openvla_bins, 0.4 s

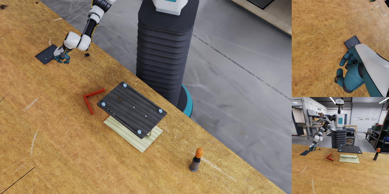R -490 -201 2123, 9 62 78, -95 -18 25, 0, tips 17 36 107, 18 58 108, 6 43 74, -10 40 66, -22 39 59. Base. Camera 1703, 5 -58 -81

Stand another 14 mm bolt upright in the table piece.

128 128 128 128 128 128 0 128 128 128 128 128 128 128 128 128 128 128 128 128 128 128 104 87 128
